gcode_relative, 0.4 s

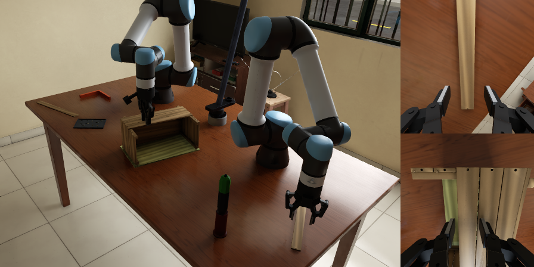R 471 26 941, 1 -1 -100, -20 -98 1, 40. L 348 758 832, 0 0 -100, -47 88 0, 55. Camera 1223 1163 1638, -60 -63 -49, -74 67 4

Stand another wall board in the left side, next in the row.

T1 G91 G1 X0.0 Y0.0 Z4.8 A0.0 B0.0 C0.0 S43.7
T2 G91 G1 X0.0 Y0.0 Z0.0 A0.0 B0.0 C0.0 S54.9
